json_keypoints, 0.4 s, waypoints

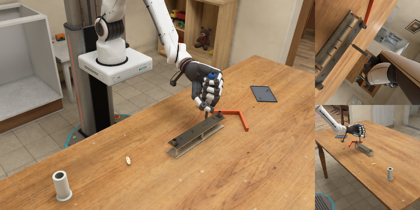R 759 -93 180, 62 -76 -17, 74 65 -17, 0, tips 49 92 145, 29 60 90, 8 55 91, -13 51 84, -31 49 81. Base. Camera 1228 -779 717, -60 58 -55, 69 73 1
{"arm": {"points": [684.5, -1.6, 200.5, 752.0, -99.5, 181.6, 766.8, -86.5, 178.2], "thumb": [49.0, 91.8, 144.9], "index": [29.4, 59.5, 89.8], "middle": [8.1, 55.2, 91.3], "ring": [-13.5, 50.9, 84.5], "little": [-31.2, 48.5, 80.5]}, "base": [0.0, 0.0, 0.000]}

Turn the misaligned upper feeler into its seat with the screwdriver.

{"arm": {"points": [686.0, -1.3, 200.6, 753.6, -99.1, 180.9, 768.4, -86.1, 177.7], "thumb": [48.6, 91.8, 144.9], "index": [29.1, 60.4, 84.9], "middle": [6.9, 66.4, 87.6], "ring": [-15.0, 61.9, 80.7], "little": [-31.1, 55.0, 71.8]}, "base": [-0.3, -0.6, 0.000]}
